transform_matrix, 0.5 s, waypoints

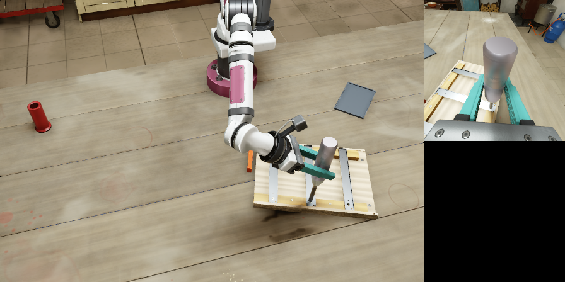R 539 58 920, 14 83 -53, 99 -17 -1, 36. Camera 1045 -352 1668, -65 18 -74, 26 97 0
matrix: 0.097 0.985 0.140 0.539 0.524 -0.171 0.834 0.058 0.846 -0.008 -0.533 0.920; gripper: 0.036

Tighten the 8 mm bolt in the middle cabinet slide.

matrix: 0.088 0.985 0.146 0.540 0.522 -0.170 0.836 0.059 0.849 0.002 -0.529 0.921; gripper: 0.000
